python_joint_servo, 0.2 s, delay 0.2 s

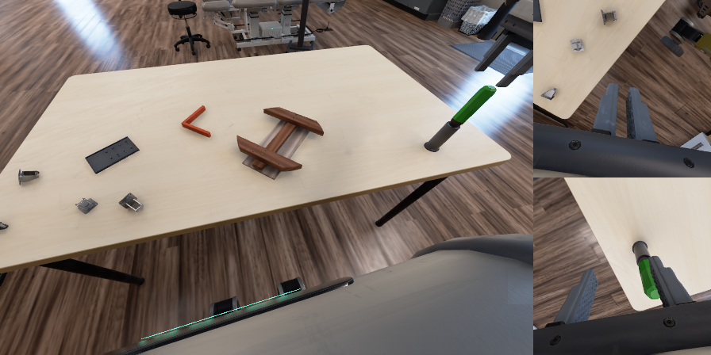R joints 106 71 -90 45 -96 104 -104, 406 -637 285, 0 1 -100, 98 -21 0, 60. L joints 104 68 -74 109 -75 115 -21, 369 324 352, 0 0 -100, -91 -41 0, 12. Torso joints 402. Base. Head -15 55. Camera 109 -18 504, 55 -15 -82, -26 -97 0
right.servo_j([1.842, 1.233, -1.577, 0.788, -1.680, 1.813, -1.816])
right.gripper.move(0.060)
left.servo_j([1.821, 1.194, -1.297, 1.900, -1.301, 2.014, -0.365])
left.gripper.move(0.012)
torso.move(0.402)
base.move(0.000, 0.000, 0.000)
head.move(-0.261, 0.960)

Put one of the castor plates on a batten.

right.servo_j([1.847, 1.163, -1.606, 0.742, -1.655, 1.798, -1.830])
left.servo_j([1.847, 1.252, -1.308, 1.933, -1.284, 2.022, -0.343])
base.move(0.095, 0.008, 0.185)
head.move(-0.259, 0.960)
